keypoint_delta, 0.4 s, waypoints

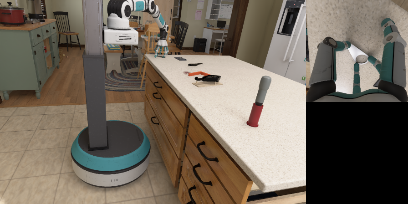R 103 405 1997, -3 100 1, 96 3 -29, 64, tips 0 -39 146, 89 -29 145, 24 32 146, -25 32 146, -89 -29 145. Base. Camera 1184, 3 41 91, 100 -6 0

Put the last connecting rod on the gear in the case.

R500490499515501496487500504t500510496i500500500m494493497r507492497l499500500 B500500500
